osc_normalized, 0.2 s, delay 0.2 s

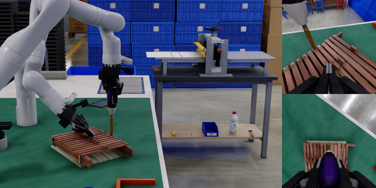R 500 -18 226, -1 9 -100, 57 -81 -8, 34. L 406 -54 86, 71 -1 -70, -9 -99 -8, 0. Camera 585 -1731 669, 2 97 -24, 100 -2 0

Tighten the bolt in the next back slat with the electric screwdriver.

[0.000, 0.000, 0.000, 0.000, 0.000, 0.000, 0.44, 0.000, 0.000, 0.000, 0.000, 0.000, 0.000, 1.00]
